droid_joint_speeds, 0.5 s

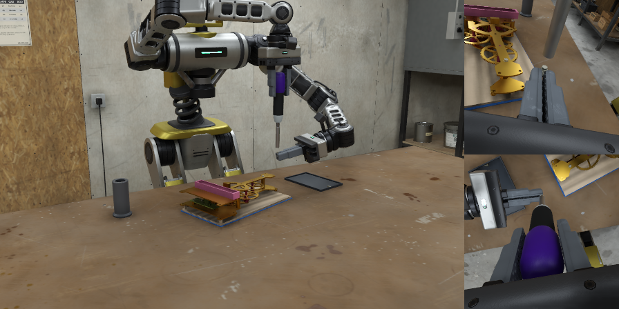R joints 115 4 -104 74 -63 86 66, 457 34 280, 2 0 -100, 0 -100 0, 35. L joints 45 33 -59 71 -44 69 -96, 456 46 95, -17 -96 -21, -98 17 0, 2. Torso joints 381. Base. Camera 1557 -724 450, -85 47 -25, 49 87 -1

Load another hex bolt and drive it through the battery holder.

[-0.03, 0.00, -0.02, 0.04, -0.03, -0.05, 0.02, 1.00, 0.00, 0.00, 0.00, 0.00, 0.00, 0.00, 0.00, 0.96, 0.000, 0.000, 0.000, 0.000]
